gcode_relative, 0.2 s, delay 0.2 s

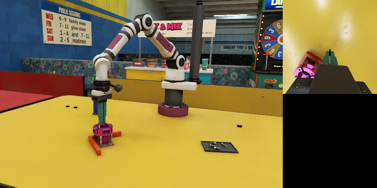R 405 -225 47, 1 0 -100, -97 24 -1, 4. Camera 1145 196 340, -93 -31 -20, -32 95 2

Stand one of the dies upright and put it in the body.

G91 G1 X33.6 Y9.1 Z20.7 A-0.1 B0.1 C4.9 S1.6
